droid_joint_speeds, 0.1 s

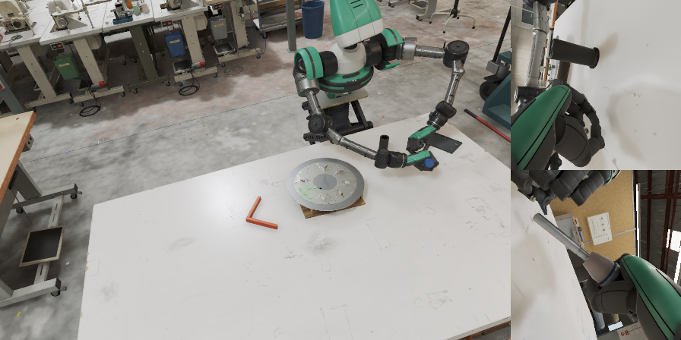R joints 67 7 -40 51 110 -44 -114, 719 77 59, 61 53 -59, -18 82 55, 0, tips 35 64 103, 20 37 69, 6 36 69, -9 32 64, -22 30 62. L joints 106 53 -109 98 128 -35 -100, 566 106 15, 48 -19 -86, 34 94 -1, 0, tips 17 -39 106, 19 -51 108, 7 -45 63, -11 -43 56, -22 -42 51. Torso joints 150. Base. Camera 1561 -770 1064, -75 12 -66, 26 96 -13

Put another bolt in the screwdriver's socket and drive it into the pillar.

[-0.11, 0.04, -0.03, 0.17, -0.05, 0.08, 0.06, 1.00, 0.000, 0.000, 0.000, 0.000, 0.000, 0.000, 0.000, 0.000, 0.000, 0.000, 0.000, 0.000, 0.000, 0.000, 0.000, -0.13, -0.12, 0.11, -0.18, 0.08, -0.22, -0.36, 1.00, 0.000, 0.000, 0.000, 0.000, 0.000, 0.000, 0.000, 0.000, 0.000, 0.000, 0.000, 0.000, 0.000, 0.000, 0.000, 0.000, 0.000, 0.000, 0.00]
